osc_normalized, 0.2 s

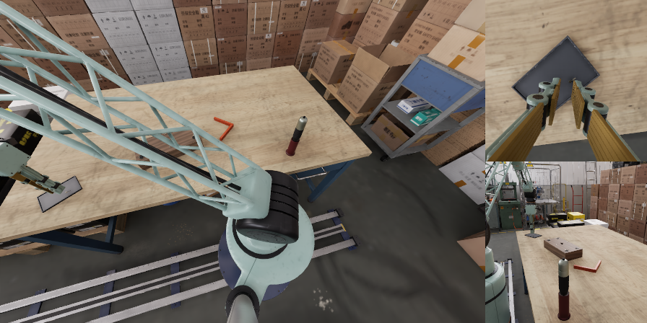R 836 297 57, -1 1 -100, -88 -47 0, 22. Base. Camera 17 148 668, 29 -49 -82, -86 -51 0

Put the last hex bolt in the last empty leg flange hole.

[-0.003, 0.009, -0.015, 0.000, 0.000, -0.445, 0.75, 0.000, 0.000, 0.000]
